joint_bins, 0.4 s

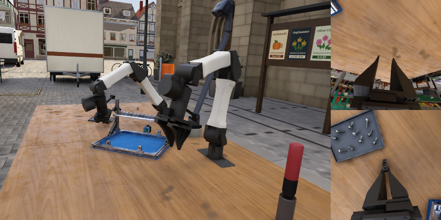R joints 14 41 78 77 107 -44, 411 -292 25, -19 -35 -92, -87 49 0, 9. L joints -23 -11 116 55 90 -3, 301 403 116, 32 13 -94, -35 94 1, 34. Camera 655 1112 408, -39 -90 -21, -92 39 5

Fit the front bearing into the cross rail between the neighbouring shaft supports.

128 122 126 129 129 136 0 128 128 128 128 128 128 115
